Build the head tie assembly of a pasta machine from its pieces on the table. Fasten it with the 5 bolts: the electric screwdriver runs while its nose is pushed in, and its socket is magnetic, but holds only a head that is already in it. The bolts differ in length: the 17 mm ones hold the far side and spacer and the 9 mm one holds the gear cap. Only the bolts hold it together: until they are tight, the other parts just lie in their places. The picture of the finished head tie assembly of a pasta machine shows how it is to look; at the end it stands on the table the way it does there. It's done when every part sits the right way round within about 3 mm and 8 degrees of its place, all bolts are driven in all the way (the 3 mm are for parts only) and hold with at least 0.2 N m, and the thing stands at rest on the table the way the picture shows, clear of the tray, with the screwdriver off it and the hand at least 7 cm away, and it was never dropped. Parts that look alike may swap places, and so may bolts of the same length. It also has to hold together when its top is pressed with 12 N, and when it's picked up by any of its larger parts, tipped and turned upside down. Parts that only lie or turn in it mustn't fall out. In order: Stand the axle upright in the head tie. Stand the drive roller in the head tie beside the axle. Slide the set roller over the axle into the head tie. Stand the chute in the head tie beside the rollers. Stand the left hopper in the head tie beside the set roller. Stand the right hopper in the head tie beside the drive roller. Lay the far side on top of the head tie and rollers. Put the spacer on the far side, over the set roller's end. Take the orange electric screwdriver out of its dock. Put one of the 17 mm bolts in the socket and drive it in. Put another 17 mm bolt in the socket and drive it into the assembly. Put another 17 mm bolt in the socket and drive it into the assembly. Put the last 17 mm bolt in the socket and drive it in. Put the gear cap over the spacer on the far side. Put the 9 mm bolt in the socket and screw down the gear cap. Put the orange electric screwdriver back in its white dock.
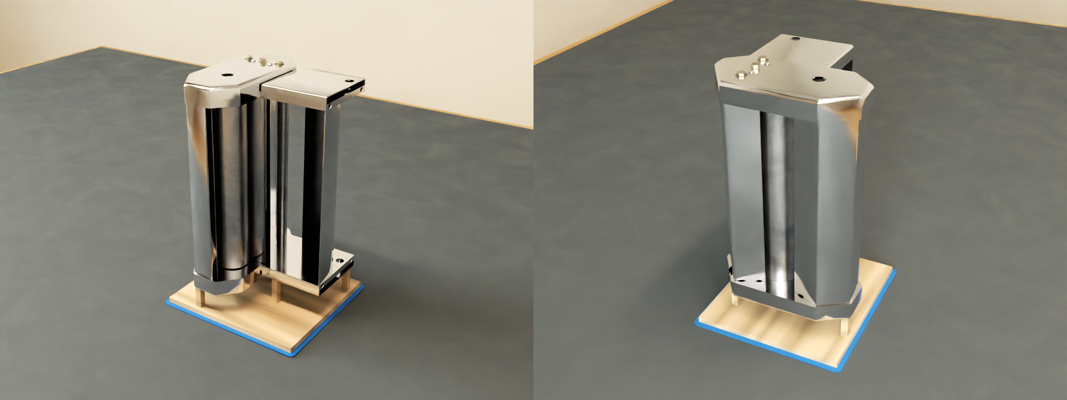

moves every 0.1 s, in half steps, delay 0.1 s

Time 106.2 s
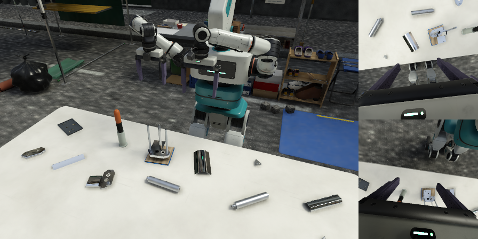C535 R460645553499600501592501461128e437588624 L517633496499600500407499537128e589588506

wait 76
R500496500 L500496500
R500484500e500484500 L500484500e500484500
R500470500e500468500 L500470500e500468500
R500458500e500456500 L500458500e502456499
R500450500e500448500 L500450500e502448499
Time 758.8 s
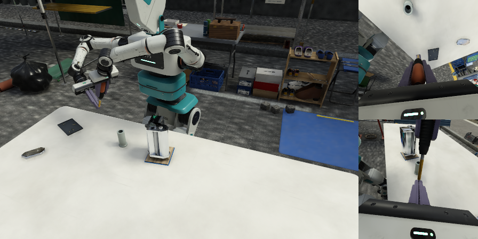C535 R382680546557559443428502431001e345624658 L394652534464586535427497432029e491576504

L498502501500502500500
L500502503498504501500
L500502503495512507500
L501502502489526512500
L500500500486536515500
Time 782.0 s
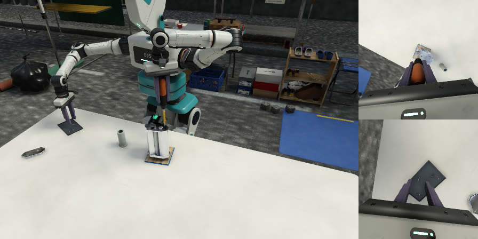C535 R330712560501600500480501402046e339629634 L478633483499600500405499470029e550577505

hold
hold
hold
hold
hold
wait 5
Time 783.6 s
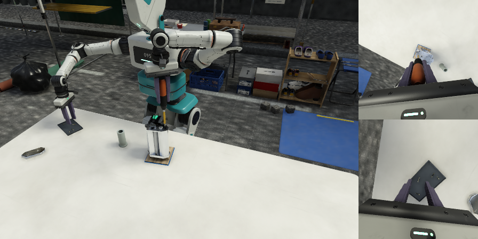C535 R330712560501600500480501402046e339629634 L479634483499600500405499470029e550577505

L502508499
L502506499
L503504500
L501502502
hold
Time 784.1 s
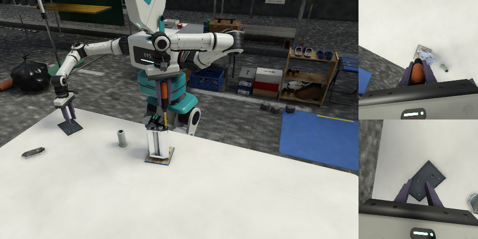C535 R330712560501600500480501402046e339629634 L480637483499600500404499471029e551579505

L500500500e500510494
L500502500
L500504500
hold
L500504500
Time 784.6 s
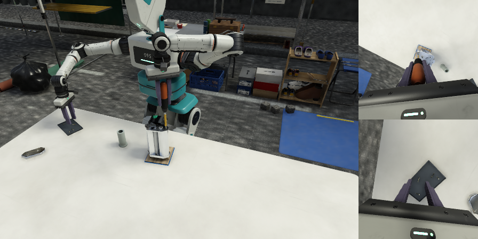C535 R330712560501600500480500402046e339629634 L480637483499600499404499471029e551580504

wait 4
L500502500
L500498500
L500494500
hold
L497496500
L497500500
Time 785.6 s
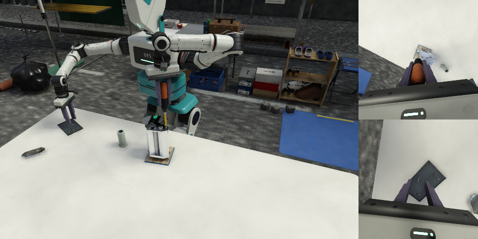C535 R330712560501600500480501402046e339629634 L480637483499600500404499471029e551580504

L499502498
L500502500
L500502500
hold
L502504499
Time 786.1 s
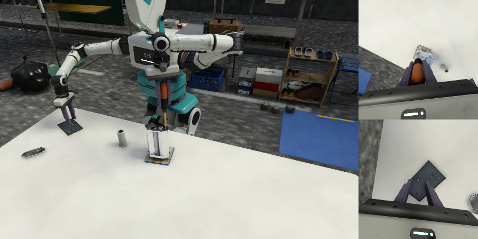C535 R330712560501600500480500402046e339629634 L479637483499600500404499471029e551580504

hold
hold
hold
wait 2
L501500502
L501496502
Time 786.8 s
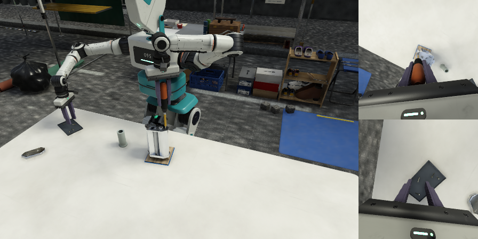C535 R330712560501600500480500402046e339629634 L479637482499600500404499471029e551581504

L501496502
L500496503
hold
L500500500
L500502500
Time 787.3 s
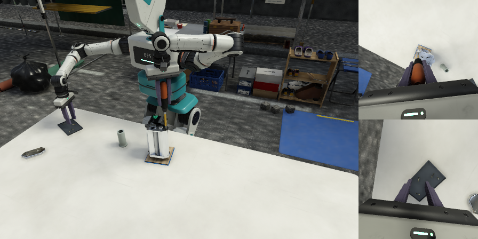C535 R330712560501600500480501402046e339629634 L480637483499600500404499471029e551581504

L500502500
L500502500
hold
L500500500
hold
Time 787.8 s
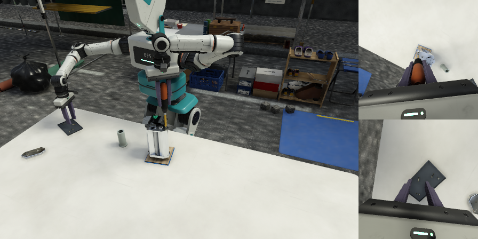C535 R330712560501600500480501402046e339629634 L480638483499600500404499471029e551581504

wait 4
L501500502
L501504502
L500510500
L498512501
L498512501
L501514502
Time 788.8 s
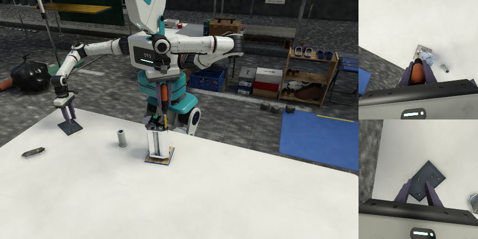C535 R330712560501600500480501402046e339629634 L480640483499600500404499471029e551582503

L503514500
hold
L500510500
L500512500
hold
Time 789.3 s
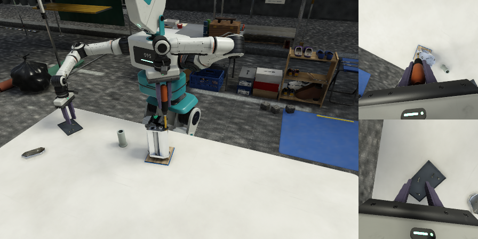C535 R330712560501600500480500402046e339629634 L480641483499600499404499471029e552582503

L500514500
hold
hold
L502514499
hold
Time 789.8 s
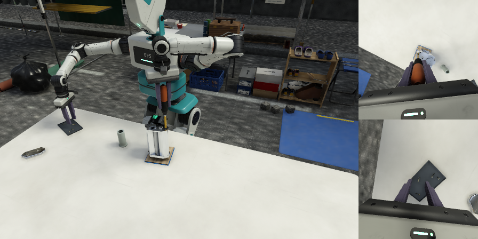C535 R330712560501600500480500402046e339629634 L479641483499600499404499471029e551582503

hold
L503512500
hold
L501512502
hold
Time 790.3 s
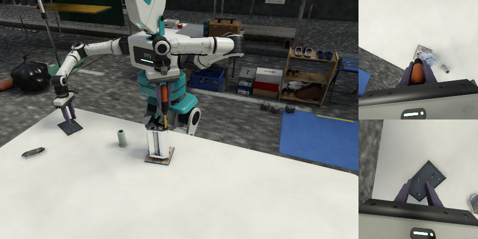C535 R330712560501600500480500402046e339629634 L480641483499600499404499471029e552583503

L500514500
hold
L500512500
hold
hold
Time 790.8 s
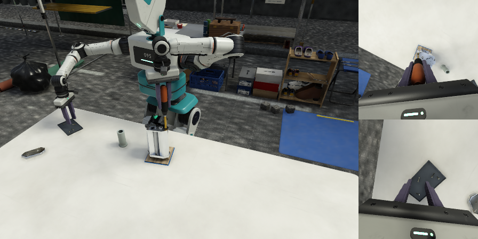C535 R330712560501600500480500402046e339629634 L479641483499600499404499471029e552582503

hold
L502512499
hold
hold
hold
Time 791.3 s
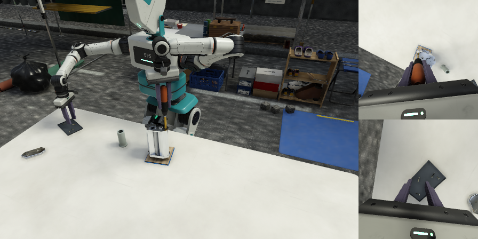C535 R330712560501600500480500402046e339629634 L480641483499600499404499471029e552583503

L501512502
hold
hold
L502514499
hold
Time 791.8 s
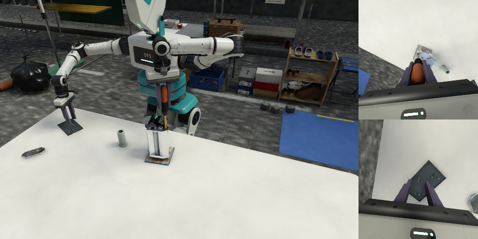C535 R330712560501600500480500402046e339629634 L480642483499600499404499471029e552583503

hold
hold
hold
hold
hold
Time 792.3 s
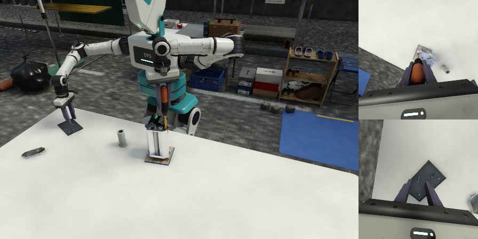C535 R330712560501600500480500402046e339629634 L480642483499600499404499471029e552583503

L501514502
hold
hold
hold
L502512499
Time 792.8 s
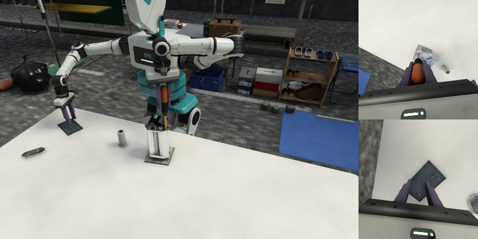C535 R330712560501600500480500402046e339629634 L480642483499600499404499471029e552583503

hold
hold
L501514502
hold
hold
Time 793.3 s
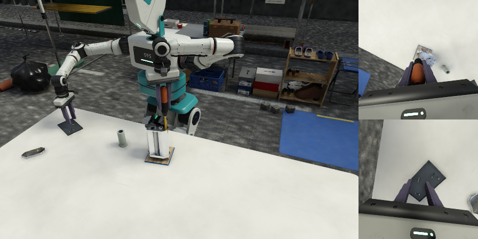C535 R330712560501600500480500402046e339629634 L480642483499600499404499471029e552583503

L502512499
hold
hold
hold
hold
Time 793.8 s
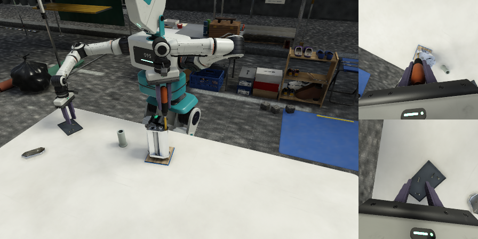C535 R330712560501600500480500402046e339629634 L480642483499600499405499470029e552583503

hold
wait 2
Le459714403
L503506500
L509494495e477668430
L515484490509490513500
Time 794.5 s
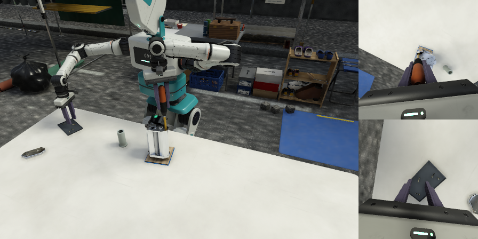C535 R330712560501600500480500402046e339629634 L478642484505600495403503475029e547592496

L513478491e509556489
L505476496
L498474501e498476504
L498480501
hold
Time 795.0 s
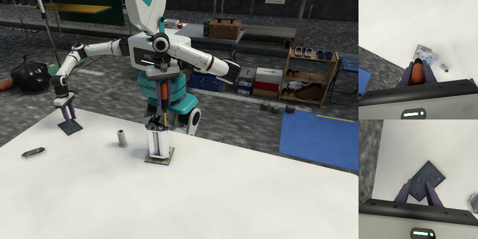C535 R330712560501600500480500402046e339629634 L480637483499600500404499471029e546604492

hold
hold
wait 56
R500500500500500500464
R498506501500504500500
R498514501500510500500
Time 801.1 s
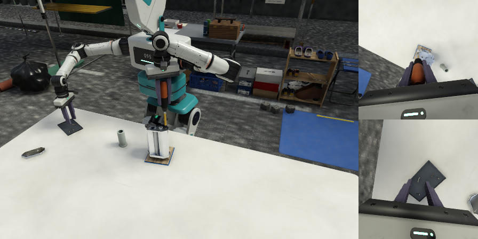C535 R330712560501600500480501402046e339629634 L480636483499600500404499471029e546603492

R498518501500512500500
R498518501501510502500
R500516500500508500500
R502514499500504500500
R502512499 L500498500
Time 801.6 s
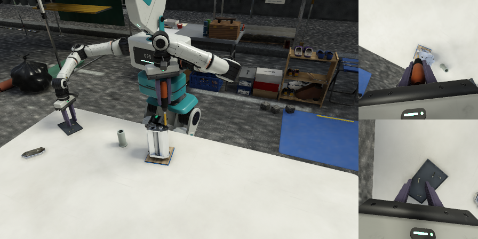C535 R329717560501600501471501404046e339631633 L480636483499600500404499471029e546603492

R500510500
R500506500
R500504500
hold
R500502500500500500490
hold
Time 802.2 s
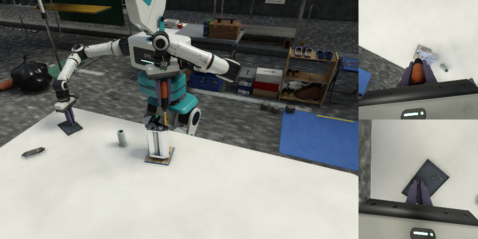C535 R330719560501600501471501404010e340631632 L480636483499600500404499471029e546603492

hold
hold
hold
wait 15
R500496503 L497492503
R500474503500498497500 L488472508501496504500e501474507
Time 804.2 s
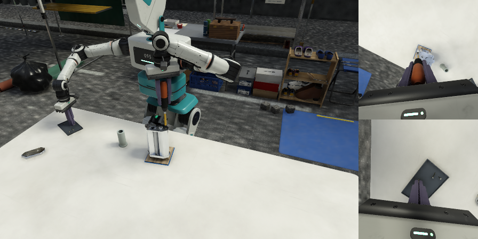C535 R330719560501600501471501404002e340631632 L480636483499600500404499471029e546603492

R504448499499498493500 L472458519502494511500e503456516
R525436489497496481500 L447470540503492519500e496464511
R544440478495494470500 L427494556504490520500
R559456467494492466500 L420510561504490520500
R569472464494492466500 L420518564504490520500e479496494
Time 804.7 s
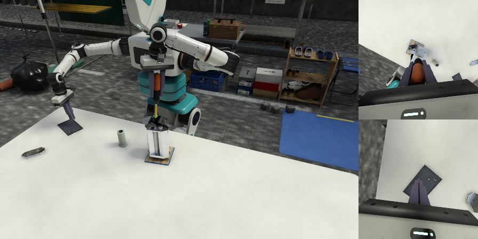C535 R335706558514599499474502403002e339629633 L469630491487599501407488465029e544595494

R578480462494494466500 L422524560506490519500
R585484458494494466500 L424532555504492517500
R587486457494492466500 L421538552504492517500
R588486455494492466500 L418538552504492517500
R591488456494494466500 L418542549504492517500
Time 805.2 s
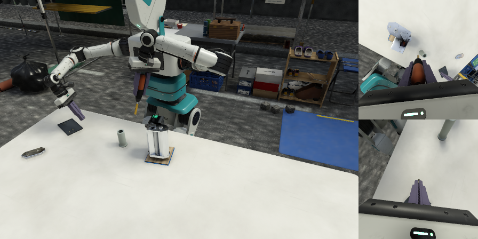C535 R357700547545589496483504402002e339632624 L447638507471596503414475456029e536596491

R594490453492494467500e508520461 L420546548503494516500
R597486450494494468500 L421550547503494516500
R596482452495494470500 L425556544504492517500
R587482454495496473500 L432558535504492517500
R574486460494496478500 L443554526503494516500
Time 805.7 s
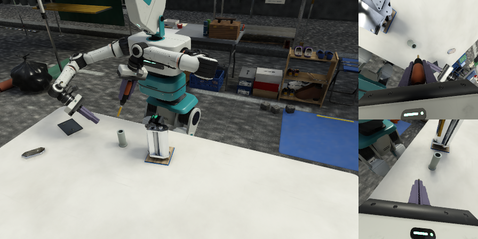C535 R383696533571570495490503401002e342639612 L425652520457590503422464449029e521598487

R555488468497498484500 L459544514
R537490481498498489500 L477532504501498504500
R518494493 L490516501
R506498498
hold
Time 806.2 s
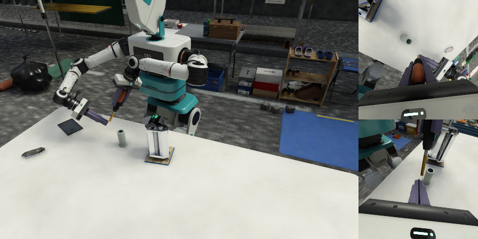C535 R396693526580560496493502400002e345643605 L415663523450587503426460446029e514604486

hold
hold
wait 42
L497500503
L492502509
L491504511
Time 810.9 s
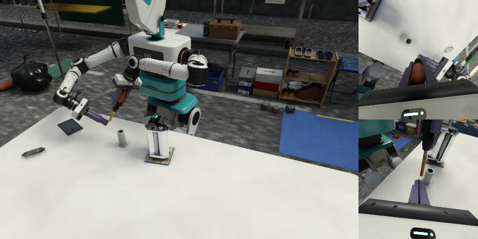C535 R397693526580560496493502400002e345643605 L415663523450587503426460446029e514604486

L494502508
L497500505
L498502504
hold
L498502501
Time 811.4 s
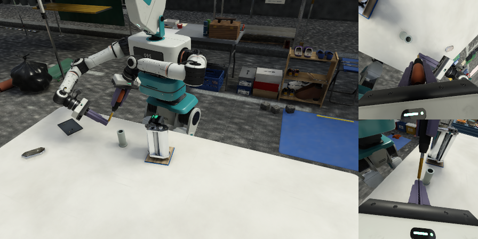C535 R397693526580560496493502400002e345643605 L414664526450587503426460446029e511604486

L498502501
L498502501501498502500
L499500498507488502500
R500498500 L500500497516472500500
L499500498520464499500e498496501
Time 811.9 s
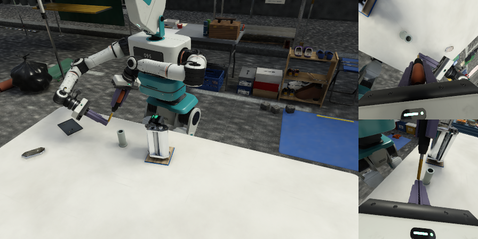C535 R396693526580560496493502400002e345643605 L413665526450586503429461442029e511605486

L498500501521462497500
L498500501521460497500
L500500500523460499500
L500500500523462499500
L502500499520462499500
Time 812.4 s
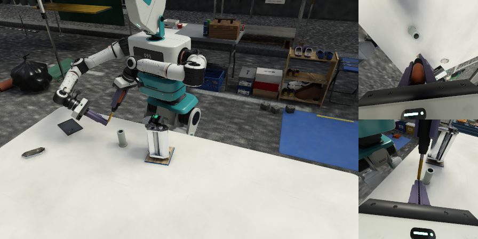C535 R396693526580560496493502400002e345643605 L413665526450587503456477413029e511605486

L500498500520460499500
L498498501523460499500
L498500501523462499500e498496501
L500500500521462500500
L500498500521462500500
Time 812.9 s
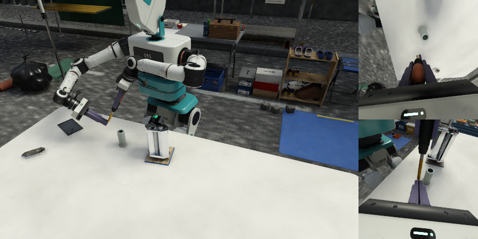C535 R396693526580560496493502400002e345643605 L413665526450587503491498400029e510605486

L500498500521460497500
L499500498521462497500
L500500500518466500500
L500500500
L498500501497504500500
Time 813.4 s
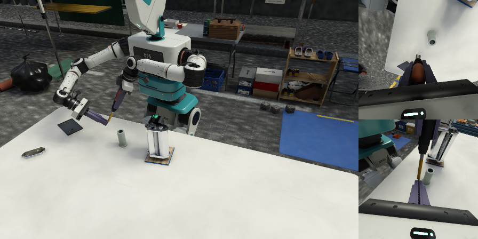C535 R396693526580560496493502400002e345643605 L413665527451587502527518405029e510606486

L498500501492516499500
L500500500490516501500
L500500500493512501500
hold
hold
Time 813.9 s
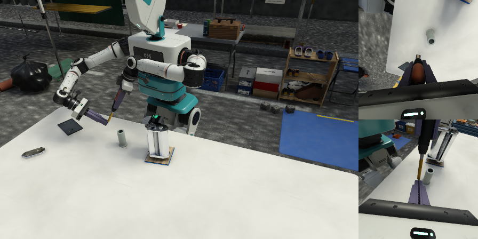C535 R396693526580560496493502400002e345643605 L413665527451587502518513403029e510606486

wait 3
L502498499
L503494500
L504492499
hold
L502498499
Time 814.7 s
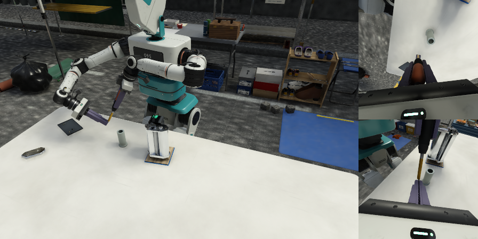C535 R397693526580560496493502400002e345643605 L414664527451587502518512402029e511605486

L499500498
L499502498
L497504500
hold
L497500500498502501500
